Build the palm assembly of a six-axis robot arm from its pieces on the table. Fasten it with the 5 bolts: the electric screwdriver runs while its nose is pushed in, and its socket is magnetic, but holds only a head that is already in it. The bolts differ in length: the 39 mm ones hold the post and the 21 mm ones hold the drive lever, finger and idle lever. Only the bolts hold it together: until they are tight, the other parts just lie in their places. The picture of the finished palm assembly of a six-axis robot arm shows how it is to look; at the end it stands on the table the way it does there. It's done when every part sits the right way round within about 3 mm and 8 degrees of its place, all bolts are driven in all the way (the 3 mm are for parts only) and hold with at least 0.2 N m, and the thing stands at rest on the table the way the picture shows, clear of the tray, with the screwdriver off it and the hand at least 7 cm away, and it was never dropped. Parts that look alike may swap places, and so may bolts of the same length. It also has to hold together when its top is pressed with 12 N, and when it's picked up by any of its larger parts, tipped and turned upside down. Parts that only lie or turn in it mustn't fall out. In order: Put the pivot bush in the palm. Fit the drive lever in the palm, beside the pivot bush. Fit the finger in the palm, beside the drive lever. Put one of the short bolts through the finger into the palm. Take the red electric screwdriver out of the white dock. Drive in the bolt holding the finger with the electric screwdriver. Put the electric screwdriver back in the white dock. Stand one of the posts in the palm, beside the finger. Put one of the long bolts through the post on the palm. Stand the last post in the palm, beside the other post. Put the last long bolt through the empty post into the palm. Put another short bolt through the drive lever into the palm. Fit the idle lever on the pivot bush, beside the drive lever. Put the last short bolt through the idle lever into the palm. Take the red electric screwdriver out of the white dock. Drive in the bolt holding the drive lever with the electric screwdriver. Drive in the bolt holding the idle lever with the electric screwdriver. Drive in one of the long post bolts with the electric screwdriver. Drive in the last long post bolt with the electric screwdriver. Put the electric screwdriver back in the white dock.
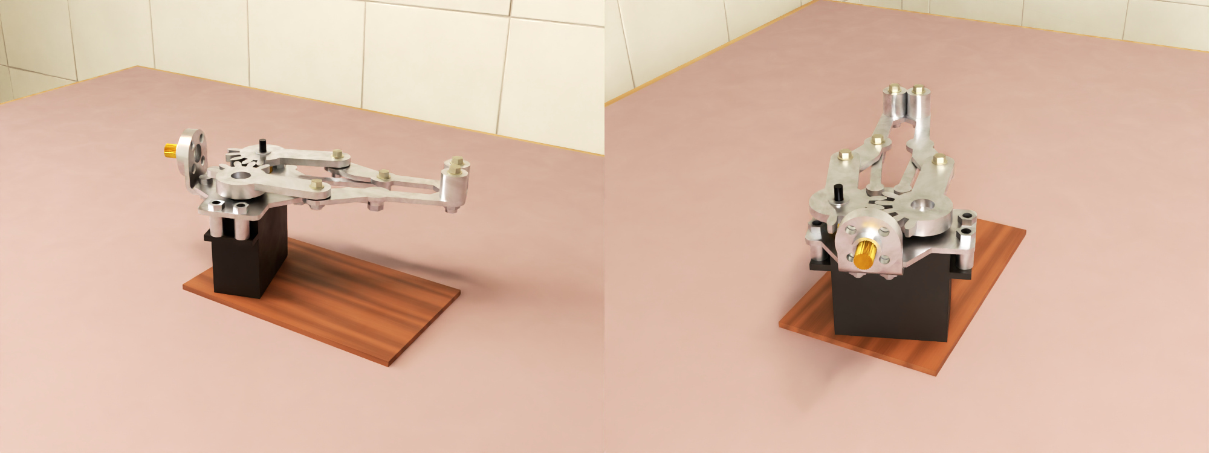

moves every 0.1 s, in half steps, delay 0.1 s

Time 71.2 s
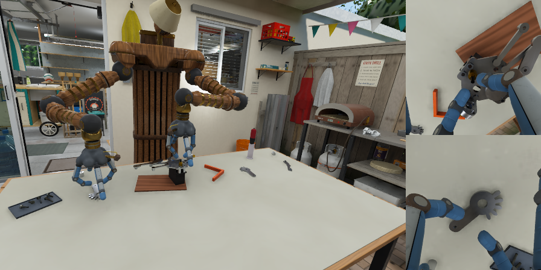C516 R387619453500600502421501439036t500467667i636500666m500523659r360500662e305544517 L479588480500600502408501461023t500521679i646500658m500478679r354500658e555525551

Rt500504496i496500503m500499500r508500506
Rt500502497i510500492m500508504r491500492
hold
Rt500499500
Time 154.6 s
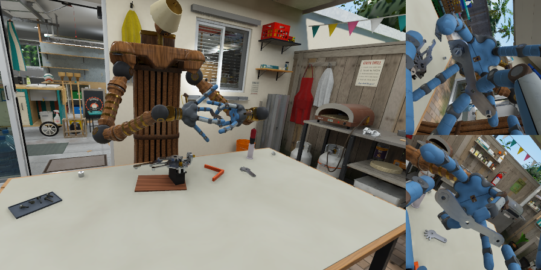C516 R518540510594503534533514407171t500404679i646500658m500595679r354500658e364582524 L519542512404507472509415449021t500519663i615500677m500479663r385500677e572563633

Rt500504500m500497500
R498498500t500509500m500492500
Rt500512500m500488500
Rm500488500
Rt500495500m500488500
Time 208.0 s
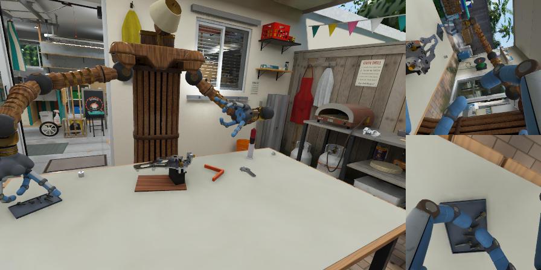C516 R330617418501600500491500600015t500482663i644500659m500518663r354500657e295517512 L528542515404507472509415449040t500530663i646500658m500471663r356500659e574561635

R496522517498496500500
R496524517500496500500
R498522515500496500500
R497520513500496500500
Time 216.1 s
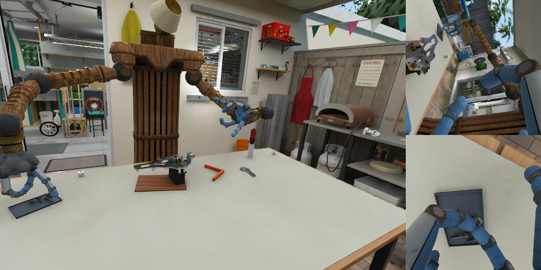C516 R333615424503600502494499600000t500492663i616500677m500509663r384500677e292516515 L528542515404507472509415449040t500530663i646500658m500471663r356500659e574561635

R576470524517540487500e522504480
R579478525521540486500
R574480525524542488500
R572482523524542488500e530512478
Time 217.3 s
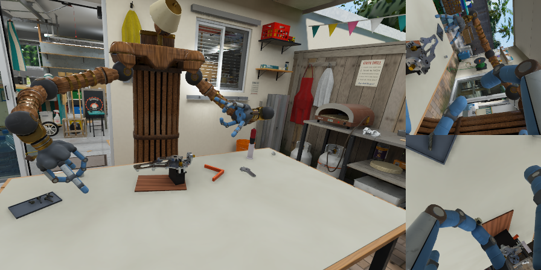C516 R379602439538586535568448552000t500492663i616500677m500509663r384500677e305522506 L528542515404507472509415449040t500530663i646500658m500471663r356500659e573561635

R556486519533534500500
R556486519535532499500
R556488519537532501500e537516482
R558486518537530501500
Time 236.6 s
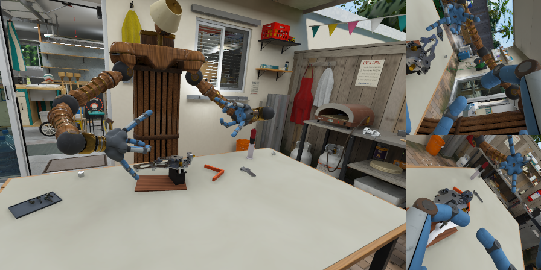C516 R443568457571524567569498428024t500478663i646500658m500522663r354500658e335539496 L528542515404507472509415449040t500530663i646500658m500471663r356500659e573561635

R511478526450486496500
R513496528443480494500e484470496
R511504526441478496500
R507510521444474498500
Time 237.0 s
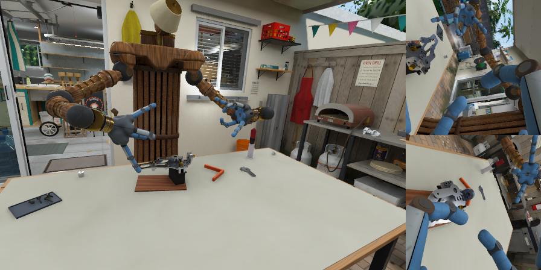C516 R446562461565545561575472440031t500475663i646500658m500525663r354500658e329532496 L528542515404507472509415449040t500530663i646500658m500471663r356500659e573561635

R504514516444472500500e499468488
R505516511447470501500
R502516510447466503500
R502518508450464506500e513462484
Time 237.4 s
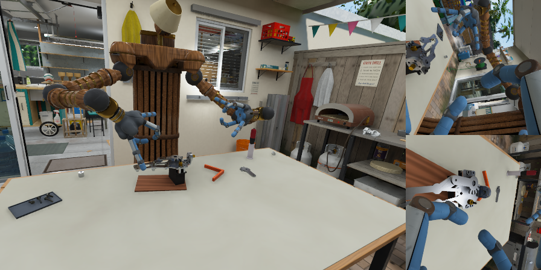C516 R447566464554568550584452475031t500475663i646500658m500525663r354500658e327526494 L528542515404507472509415449040t500530663i646500658m500471663r356500659e573561635

R502518508452462508500
R501520506455458509500
R501522506455458511500e524460481
R501520504458456513500
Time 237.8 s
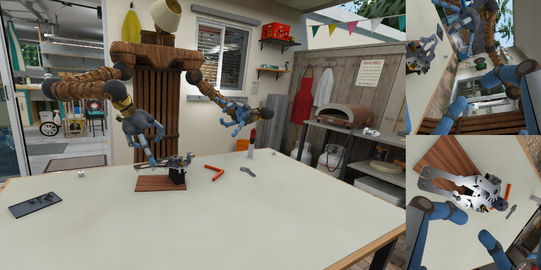C516 R447572465537586534587455519031t500475663i646500658m500525663r354500658e330519491 L528542515404507472509414449040t500530663i646500658m500471663r356500659e573561635

R501520506461454516500
R501524506463454518500e538462480
R501526506466452519500
R501526504470454520500
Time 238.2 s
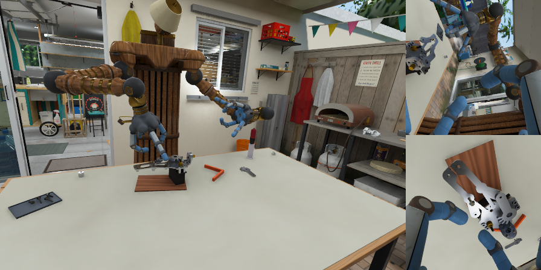C516 R447577465521596518579473555031t500475663i646500658m500525663r354500658e336510487 L528542515404507472509415449040t500530663i646500658m500471663r356500659e573561635

R501528504474458521500
R499530504482470517500e540482488
R499532502
R496522501499498502500
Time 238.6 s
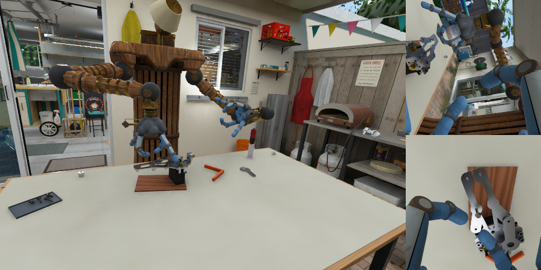C516 R447584465501600500556499583031t500475663i646500658m500525663r354500658e344504484 L528542515404507472509415449040t500530663i646500658m500471663r356500659e573561635

R496508501
hold
hold
hold
hold
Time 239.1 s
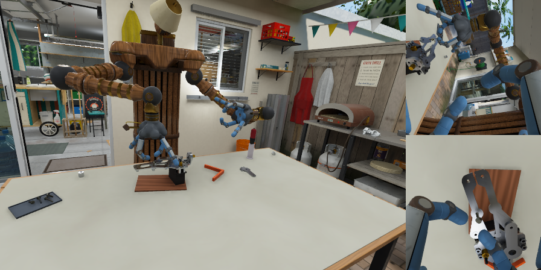C516 R447587465500600499555500584031t500475663i646500658m500525663r354500658e345505484 L528542515404507472509414449040t500530663i646500658m500471663r356500659e573561635

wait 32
R497500503
R502514508
R506528515
R506532515500502498500
R505528511e508512500
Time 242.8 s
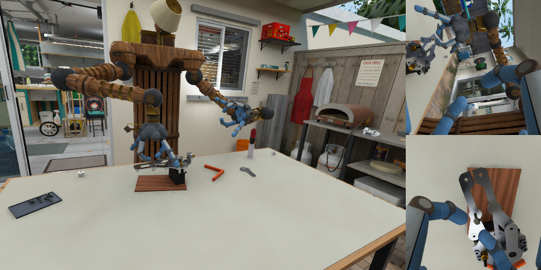C516 R448591467500600500555500584031t500475663i646500658m500525663r354500658e346507484 L528542515404507472509414449040t500530663i646500658m500471663r356500659e573561635

R502522508
R499516504
R496512501
R498508499
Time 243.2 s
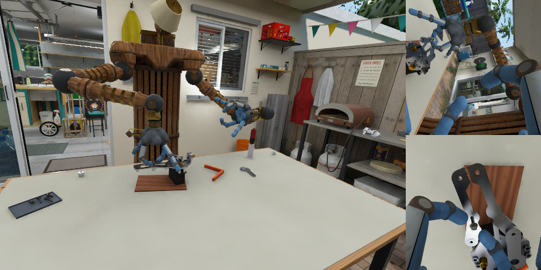C516 R449596468501600499556500583031t500475663i646500658m500525663r354500658e347510484 L528542515404507472509414449040t500530663i646500658m500471663r356500659e573561635

R498502500
hold
hold
Rt500502500m500497500
Rt500505500m500495500
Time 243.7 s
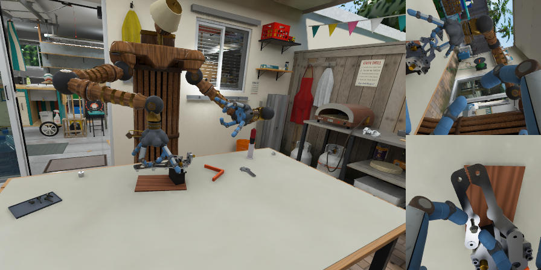C516 R449597468501600499556500583031t500475663i646500658m500525663r354500658e347510485 L528542515404507472509415449040t500530663i646500658m500471663r356500659e573561635

Rm500495499
R496498501t500505500m500494499
Rt500500499m500499499
Rt500502499i498500501m500496498r502500502
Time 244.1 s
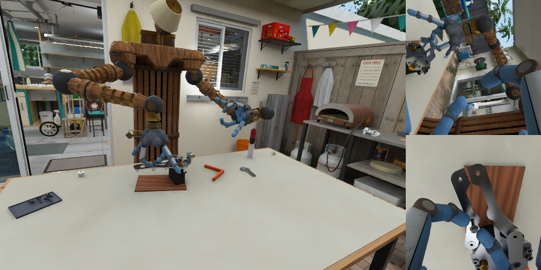C516 R449597468501600499556500583020t500480663i646500658m500520663r354500658e347510485 L528542515404507472509415449040t500530663i646500658m500471663r356500659e573561635

Rt500505497i493500506m500492495r507500506
Rt500509495i492500506m500487492r508500506
Ri492500506m500489493r508500506
Rt500505497i492500506m500493496r508500506
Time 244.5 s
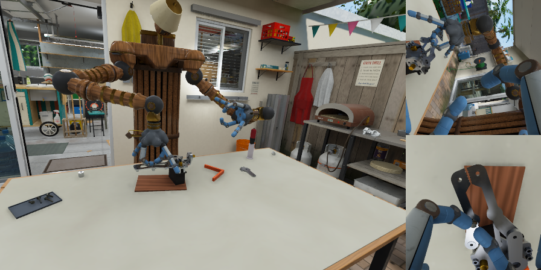C516 R449597468501600499556500583007t500485659i640500662m500512658r360500662e347510485 L528542515404507472509415449040t500530663i646500658m500471663r356500659e573561635

Rt500495505i508500494m500509507r492500493
R498498499r490500492
R496498499i509500492
hold
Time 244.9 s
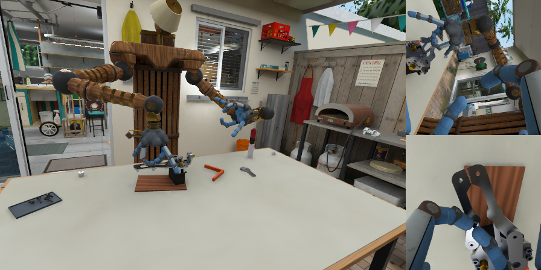C516 R449597468501600499556500583009t500485661i642500661m500513660r358500660e347510485 L528542515404507472509415449040t500530663i646500658m500471663r356500659e573561635

R496500499m500501501
R496500499
R496498499
R496498501
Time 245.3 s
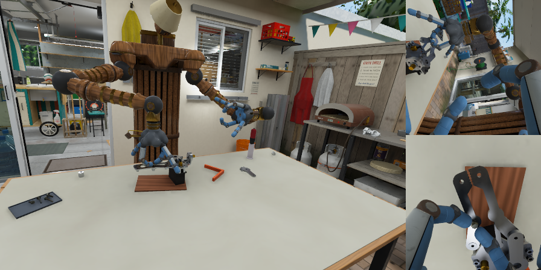C516 R448597468501600499556500583014t500483663i645500657m500517663r354500658e346511485 L528542515404507472509415449040t500530663i646500658m500471663r356500659e573561635

hold
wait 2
R499498502
R501498504t500498500m500502500
Rt500492500m500508500
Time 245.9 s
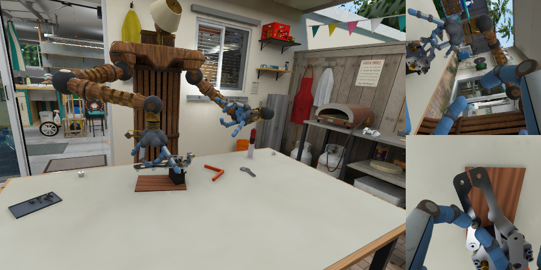C516 R448597468501600499556500583014t500483663i646500657m500517663r354500658e346510485 L528542515404507472509415449040t500530663i646500658m500471663r356500659e573561635

Rt500492500m500509500
R496500501
hold
hold
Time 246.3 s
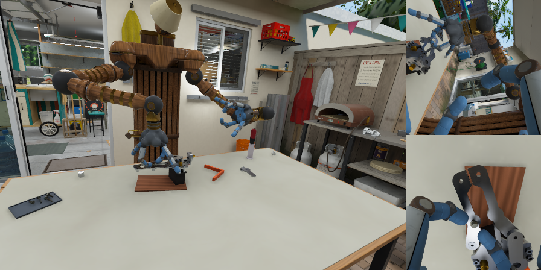C516 R449597468501600499556500583030t500475663i646500657m500525663r354500658e346511485 L528542515404507472509415449040t500530663i646500658m500471663r356500659e573561635

R498496500
R498490500
R498484500
R495470497
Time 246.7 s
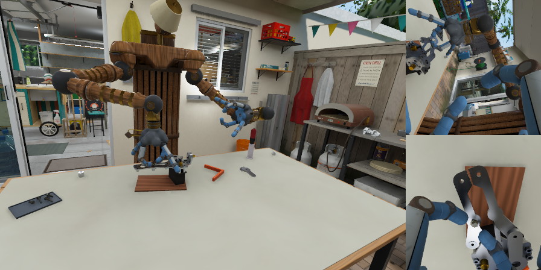C516 R449596468501600499556500583032t500475663i646500657m500526663r354500658e346510485 L528542515404507472509415449040t500530663i646500658m500471663r356500659e573561635

R492458492500498500500
R491460490
R492472494
R495486497
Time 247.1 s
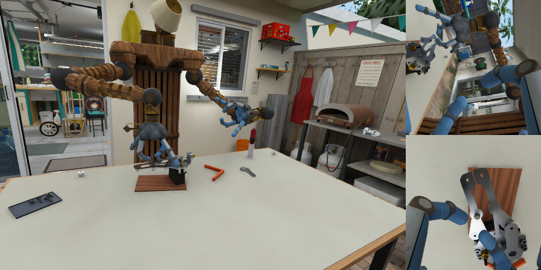C516 R448588466501600499555500584032t500475663i646500657m500526663r354500658e345507484 L528542515404507472509414449040t500530663i646500658m500471663r356500659e573561635

hold
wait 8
R496498501
hold
hold
